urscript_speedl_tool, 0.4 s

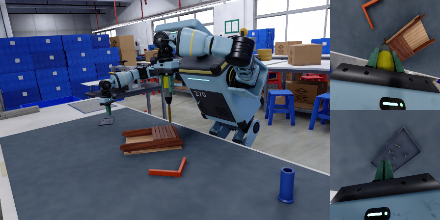R -438 459 1678, 1 100 0, -44 0 -90, 2. L -3 196 1053, 0 100 0, -67 0 74, 33. Base. Camera 513, -2 27 96, 100 8 0

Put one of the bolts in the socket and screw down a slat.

speedl(in_tool([0.193, 0.114, -0.026, -0.05, 0.13, 0.13]), a=5) # right
rq_move(244) # right
speedl(in_tool([0.000, 0.000, 0.000, 0.00, 0.00, 0.00]), a=5) # left
rq_move(254) # left
set_base([0.000, 0.000, 0.000])
